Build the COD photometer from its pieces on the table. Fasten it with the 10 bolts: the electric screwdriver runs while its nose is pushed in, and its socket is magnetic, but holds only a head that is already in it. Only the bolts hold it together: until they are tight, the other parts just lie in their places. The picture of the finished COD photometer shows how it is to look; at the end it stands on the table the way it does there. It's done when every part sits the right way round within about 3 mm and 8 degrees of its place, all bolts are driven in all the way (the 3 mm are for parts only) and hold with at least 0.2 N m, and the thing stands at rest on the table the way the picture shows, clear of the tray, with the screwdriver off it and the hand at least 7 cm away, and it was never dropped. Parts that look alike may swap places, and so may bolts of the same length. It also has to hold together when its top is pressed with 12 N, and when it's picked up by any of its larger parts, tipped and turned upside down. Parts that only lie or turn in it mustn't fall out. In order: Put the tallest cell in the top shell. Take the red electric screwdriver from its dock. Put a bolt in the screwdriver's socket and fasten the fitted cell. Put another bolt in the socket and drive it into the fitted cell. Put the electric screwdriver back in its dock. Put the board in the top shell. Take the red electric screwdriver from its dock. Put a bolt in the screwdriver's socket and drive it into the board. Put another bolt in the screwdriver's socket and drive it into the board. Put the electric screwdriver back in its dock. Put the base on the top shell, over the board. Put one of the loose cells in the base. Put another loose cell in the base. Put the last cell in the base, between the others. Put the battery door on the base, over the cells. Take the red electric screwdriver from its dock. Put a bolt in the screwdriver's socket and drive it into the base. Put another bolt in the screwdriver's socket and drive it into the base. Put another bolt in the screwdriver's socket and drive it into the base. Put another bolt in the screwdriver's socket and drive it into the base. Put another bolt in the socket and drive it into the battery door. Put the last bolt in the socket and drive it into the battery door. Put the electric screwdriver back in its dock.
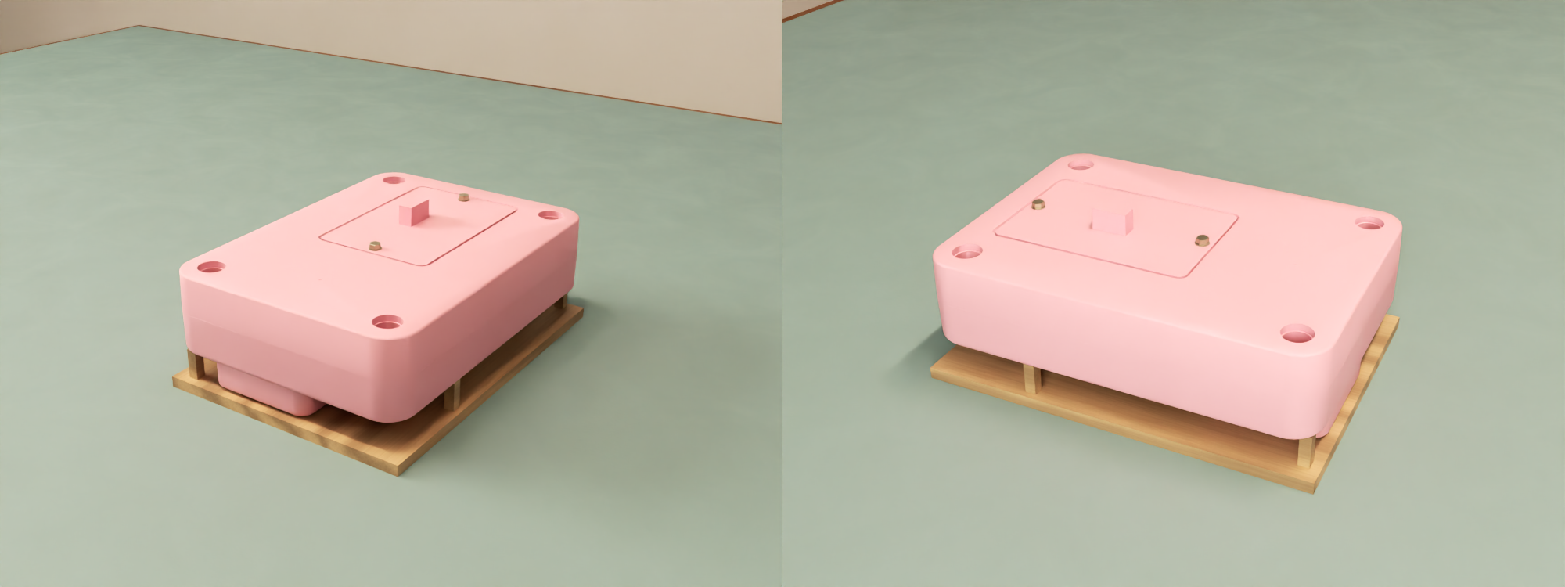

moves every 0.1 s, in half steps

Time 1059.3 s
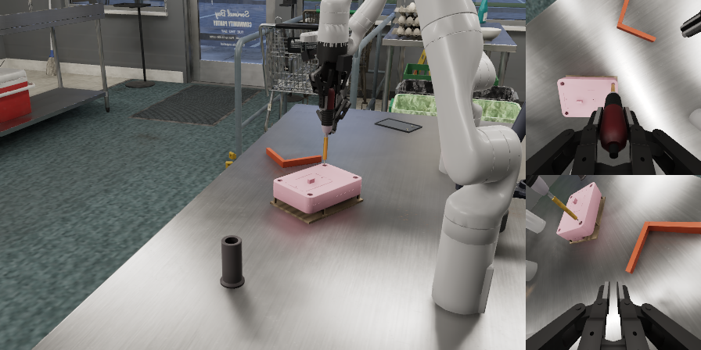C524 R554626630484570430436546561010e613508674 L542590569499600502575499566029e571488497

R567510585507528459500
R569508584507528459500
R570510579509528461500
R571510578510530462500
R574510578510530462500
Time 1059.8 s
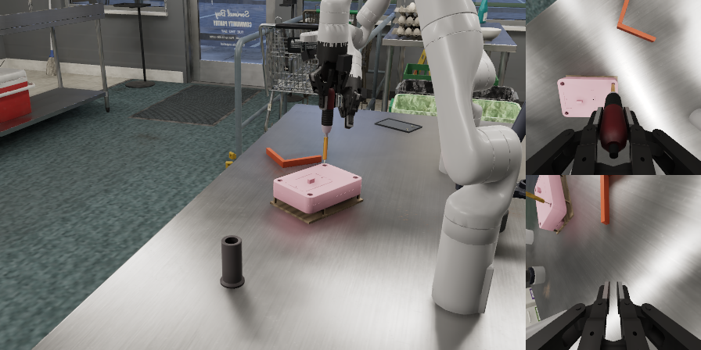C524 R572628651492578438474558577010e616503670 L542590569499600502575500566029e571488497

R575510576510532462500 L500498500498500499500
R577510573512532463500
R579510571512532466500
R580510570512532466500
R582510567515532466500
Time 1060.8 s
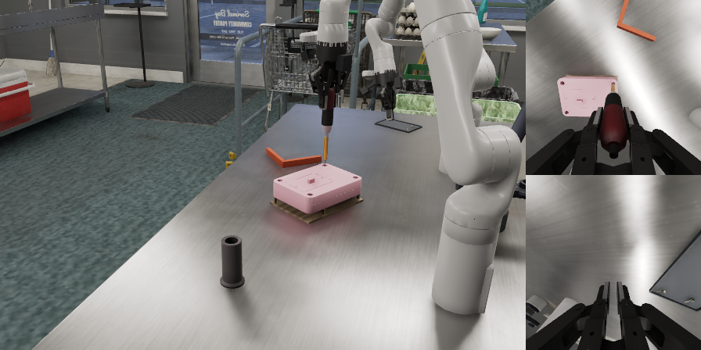C524 R615633687510590458554531578010e617502670 L542590569499600502575500566029e571488498

R590510560519536474500
R590510554519536474500
R582506551519532477500
R569506543515526481500
R549504532513518487500
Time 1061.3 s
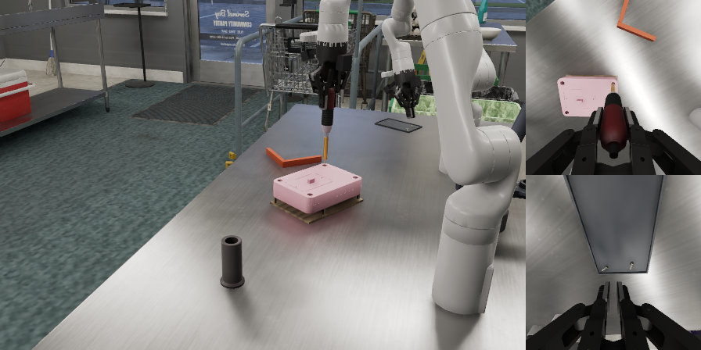C524 R637635701518593467580506560010e619504673 L542589569499600502575500566029e571488498

R531502520508512491500
R514502509
hold
hold
hold
hold
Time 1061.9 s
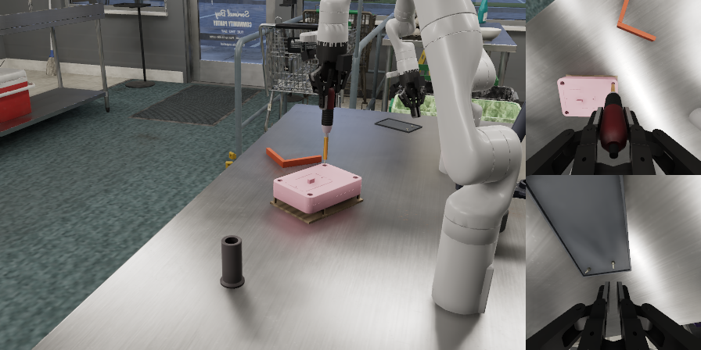C524 R641635704520593469583501556010e619505673 L542589569499600502575500566029e571488498

hold
hold
hold
hold
hold
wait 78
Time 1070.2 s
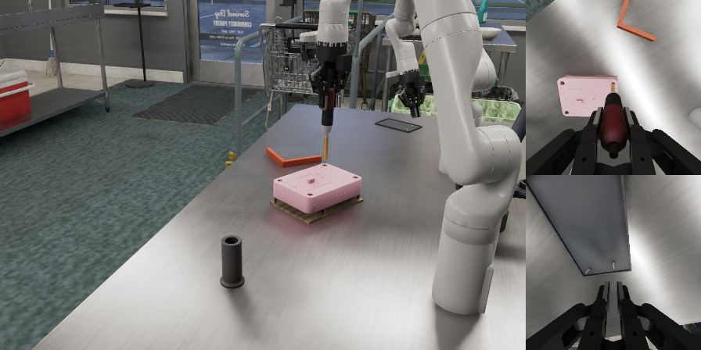C524 R641635704520593469583501556010e619505673 L542590569499600502575500566029e571488498

hold
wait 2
L500500500
R499512502501498498500 L503506500
R500526503501494498500 L503512500
R500534500498492499500 L503514500
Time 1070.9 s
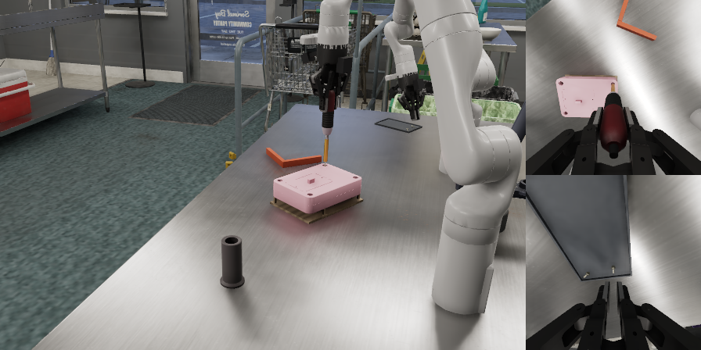C524 R641638704521593470582500558010e618506674 L542591569499600502575500566029e571489498

R500532500500490500500 L500512500502500501500
R500526500 L501510498
R500518500 L500506500
R502510501
R500510500
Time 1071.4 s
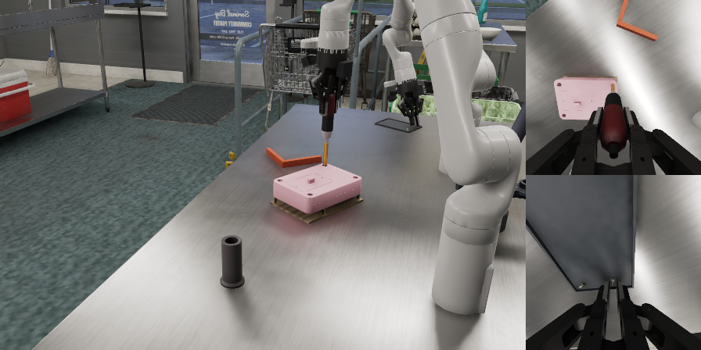C524 R641644704523593471579500561010e617509677 L542593569499600502575500566029e571489498

hold
R500502500500500500490
hold
hold
R500502500
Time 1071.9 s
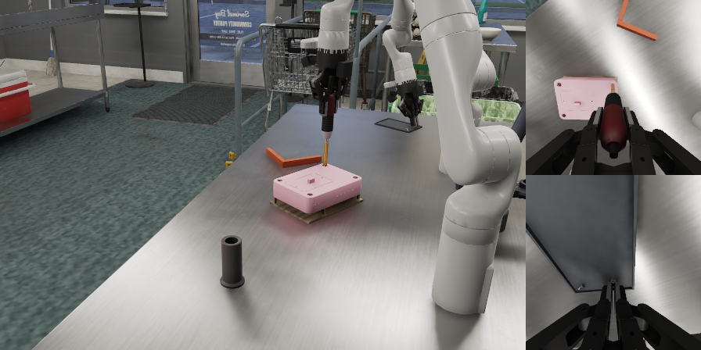C524 R641644704522593471579500561002e617510677 L542593569499600502575500566029e571489498

hold
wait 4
R497494503
R493486505
R490488510
R488498511
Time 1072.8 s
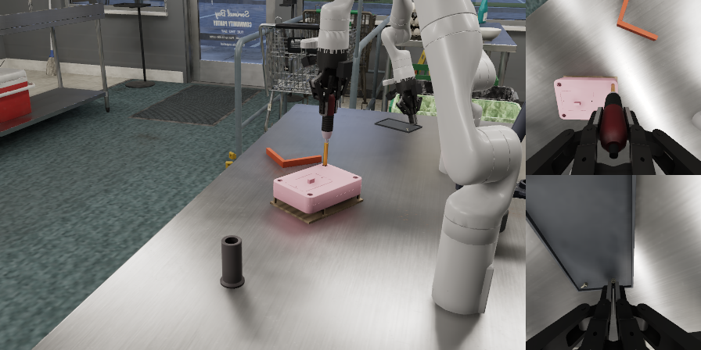C524 R640642706522593471579500561002e616509676 L542593569499600502575500566029e571489498

R492510507
R496512505
hold
R502502501500500500514
R500500500500500500504
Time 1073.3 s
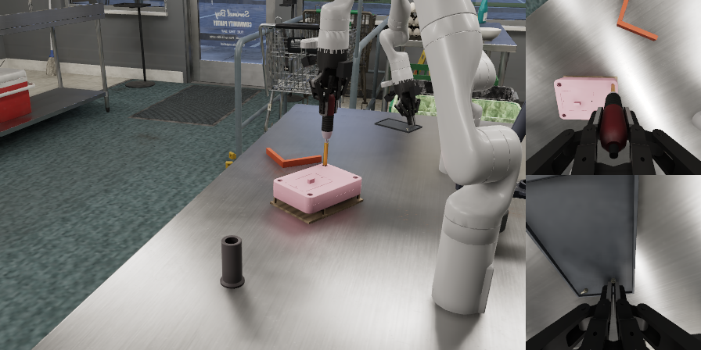C524 R639644706523593471579500561002e616511678 L542593569499600502575500566029e571489498

hold
hold
hold
hold
hold
R501488498502500501500
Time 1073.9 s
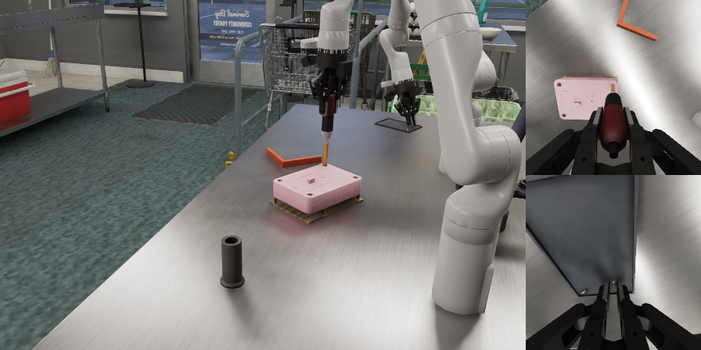C524 R639644706523593471579500561010e616511678 L542593569499600502575500566029e571489498

R501474498505500504500
R502468501517500511500
R501474498528500520500
R503476497534500525500
R503478497534500525500
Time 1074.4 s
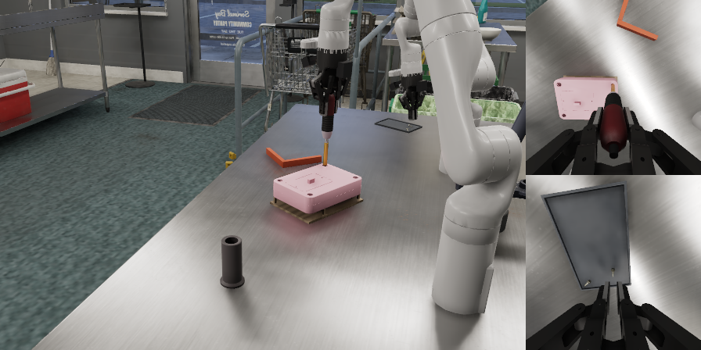C524 R640637706509599490579499561010e625498667 L542594569499600502575499566029e571489498

R503482497525500520500
R501488498517500514500
hold
R498498499503500503500
hold
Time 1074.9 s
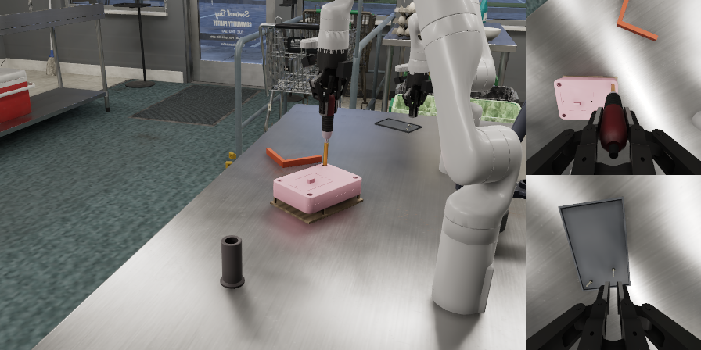C524 R640635706500600501579499561010e634491660 L542594569499600502575500566029e571489498

hold
R502500501
hold
hold
hold
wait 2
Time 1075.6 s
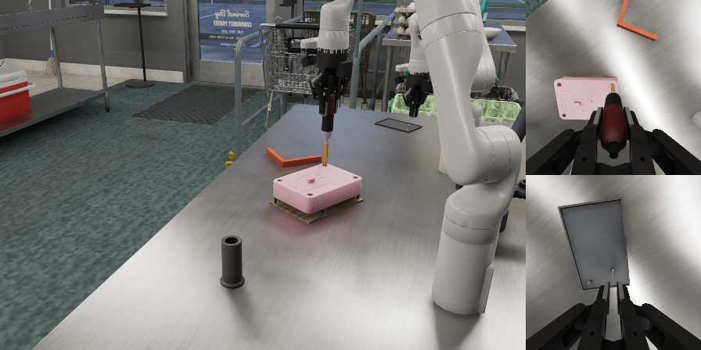C524 R640635706500600501579499561010e634491660 L542593569499600502575500566029e571489498

hold
hold
hold
hold
hold
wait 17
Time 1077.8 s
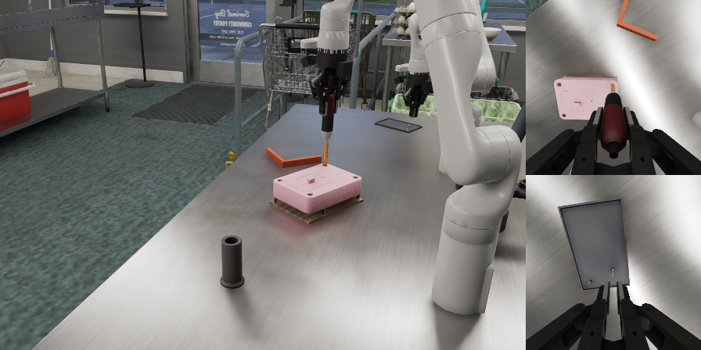C524 R640635706500600501579499561010e634491660 L542593569499600502575500566029e571489498

hold
hold
hold
hold
hold
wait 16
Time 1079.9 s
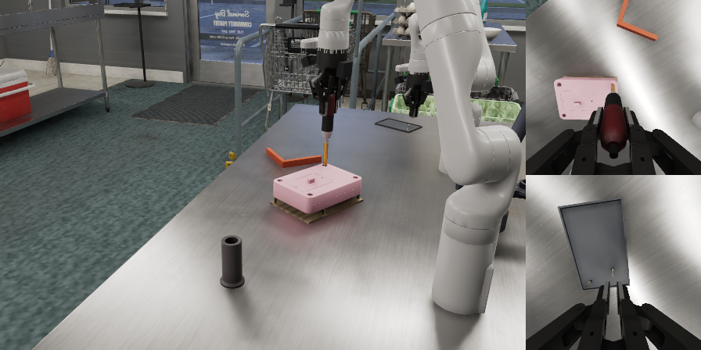C524 R640635706500600501579499561010e634491660 L542593569499600502575500566029e571489498

hold
hold
hold
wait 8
R500502500
R500514497500504500500 L500500500
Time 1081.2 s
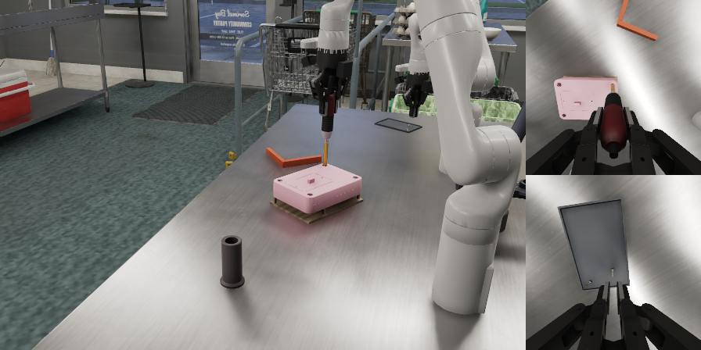C524 R640636706500600501579499561010e634491660 L542593569499600502575499566029e571489498

R500528497500506500500 L501502498
R500536497500508500500 L501502498
R501536498500510500500 L500502500
R501528498 L500502500
R501518498
